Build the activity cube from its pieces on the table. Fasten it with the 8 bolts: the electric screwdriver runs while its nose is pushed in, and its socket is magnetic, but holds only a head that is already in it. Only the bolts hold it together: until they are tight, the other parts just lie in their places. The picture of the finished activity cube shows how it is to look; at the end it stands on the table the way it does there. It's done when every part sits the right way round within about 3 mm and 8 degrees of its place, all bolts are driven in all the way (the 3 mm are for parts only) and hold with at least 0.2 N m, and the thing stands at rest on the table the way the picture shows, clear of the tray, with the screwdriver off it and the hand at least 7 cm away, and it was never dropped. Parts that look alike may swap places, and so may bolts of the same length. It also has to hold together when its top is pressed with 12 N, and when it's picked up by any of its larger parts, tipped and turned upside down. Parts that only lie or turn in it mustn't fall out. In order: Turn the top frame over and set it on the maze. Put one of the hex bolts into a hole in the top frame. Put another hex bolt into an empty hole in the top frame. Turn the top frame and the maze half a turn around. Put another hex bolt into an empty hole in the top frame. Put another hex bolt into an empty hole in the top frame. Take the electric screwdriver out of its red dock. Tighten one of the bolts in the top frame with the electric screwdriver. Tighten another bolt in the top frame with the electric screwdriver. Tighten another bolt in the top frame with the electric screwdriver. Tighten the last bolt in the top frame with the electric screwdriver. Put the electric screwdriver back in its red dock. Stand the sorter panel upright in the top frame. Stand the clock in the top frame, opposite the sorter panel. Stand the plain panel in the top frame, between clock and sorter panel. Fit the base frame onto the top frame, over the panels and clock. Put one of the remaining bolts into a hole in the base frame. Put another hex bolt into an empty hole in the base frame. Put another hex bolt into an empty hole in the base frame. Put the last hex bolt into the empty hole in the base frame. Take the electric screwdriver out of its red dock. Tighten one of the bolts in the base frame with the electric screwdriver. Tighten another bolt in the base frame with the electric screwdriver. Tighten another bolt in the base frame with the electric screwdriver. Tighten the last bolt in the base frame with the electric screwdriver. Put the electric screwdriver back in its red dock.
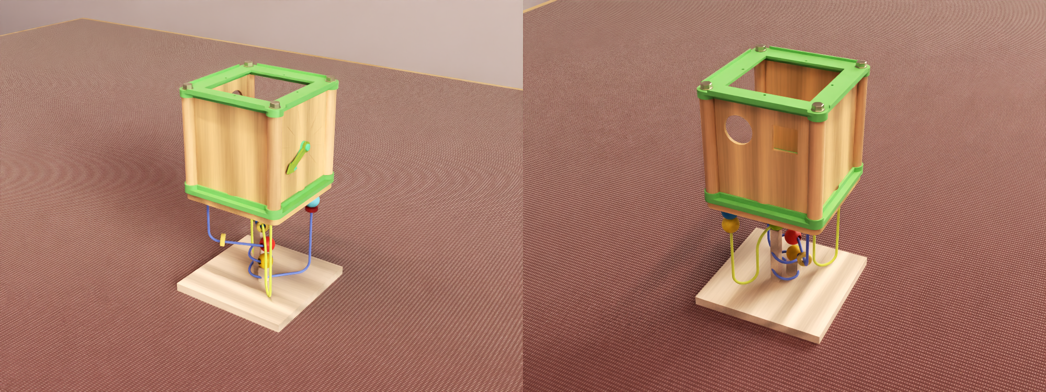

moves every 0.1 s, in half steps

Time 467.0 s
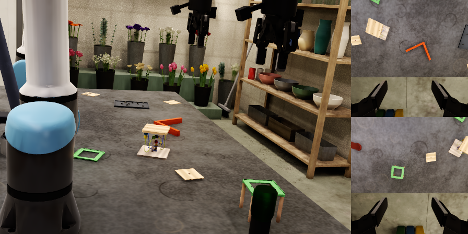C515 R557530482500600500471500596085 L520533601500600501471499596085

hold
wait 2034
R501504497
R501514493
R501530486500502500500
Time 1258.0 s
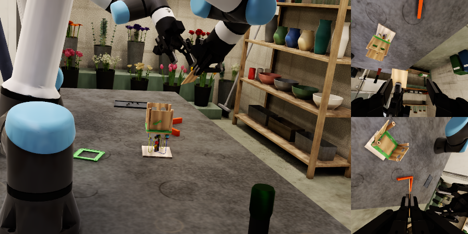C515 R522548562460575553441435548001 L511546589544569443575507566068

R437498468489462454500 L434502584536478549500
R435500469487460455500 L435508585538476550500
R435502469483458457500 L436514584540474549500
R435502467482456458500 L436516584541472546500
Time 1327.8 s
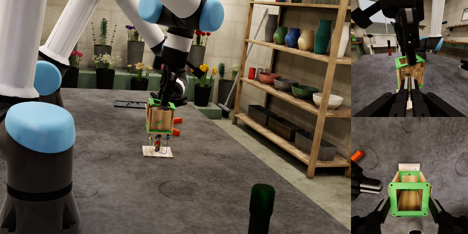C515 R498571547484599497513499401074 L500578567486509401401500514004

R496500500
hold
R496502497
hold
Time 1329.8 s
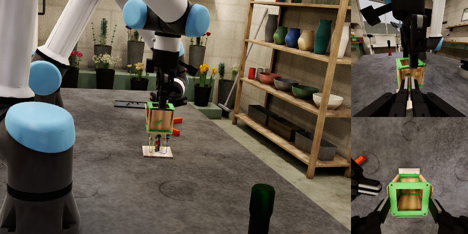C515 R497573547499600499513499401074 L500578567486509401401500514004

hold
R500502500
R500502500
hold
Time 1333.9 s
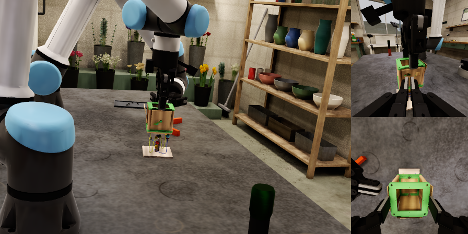C515 R497573547500600499513499401074 L500578567486509401401500514004

hold
hold
hold
hold
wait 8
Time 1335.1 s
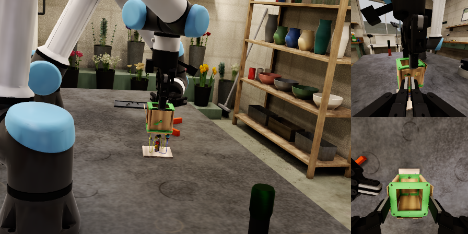C515 R497573547500600499513499401074 L500578567486509401401500514004

hold
hold
hold
hold
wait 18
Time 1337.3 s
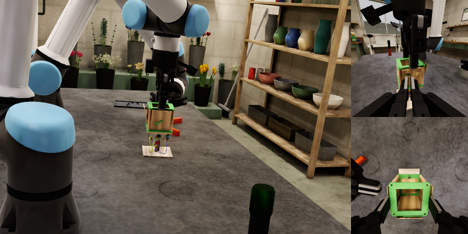C515 R497573547500600499513499401074 L500578567486509401401500514004

hold
hold
hold
hold
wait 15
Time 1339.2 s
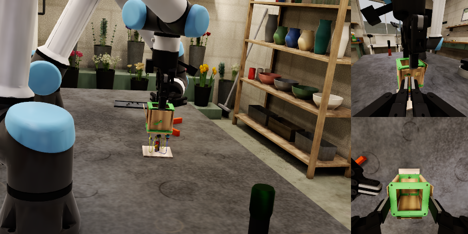C515 R497573547500600499513499401074 L500578567486509401401500514004

R500502500500506500500
R500502500500514500500
R500502500501524502500
R502502499501530502500
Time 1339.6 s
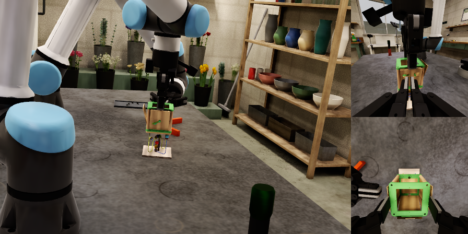C515 R497573547499600499501499400074 L500578567486509401401500514004

R500504500500528500500
R500504500500524500500
R500504500501514502500
hold
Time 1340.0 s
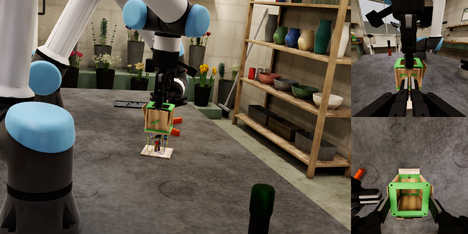C515 R497573547499600500487500401074 L500578567486509401401500514004

hold
hold
hold
hold
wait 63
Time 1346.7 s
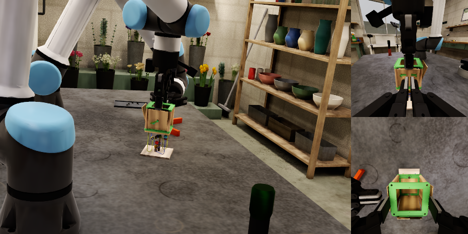C515 R497573547499600500487499401074 L500578567486509401401500514004

hold
hold
hold
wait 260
L500500496
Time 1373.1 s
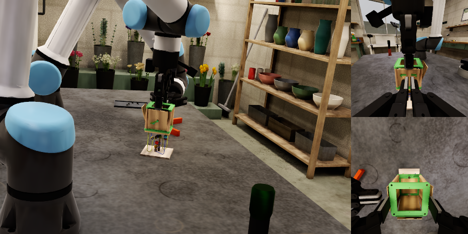C515 R497573547499600500487499401074 L500578567486509401401500514004

R500502500 L498500492
R500502500503500501500 L498500488
R500502500504500500500 L500500484500498500500
R500502500504500500500 L500500484
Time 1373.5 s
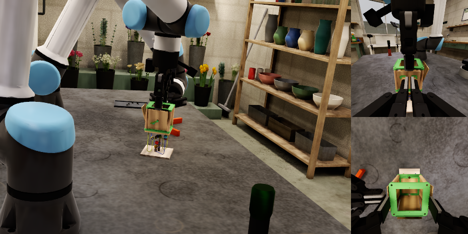C515 R497573547499600501487501401074 L499578564486509401401500514004

R500502500505500502500 L501500486
R500502500505500502500 L501500488500498500500
R500502500504500500500 L500500491
L499500494
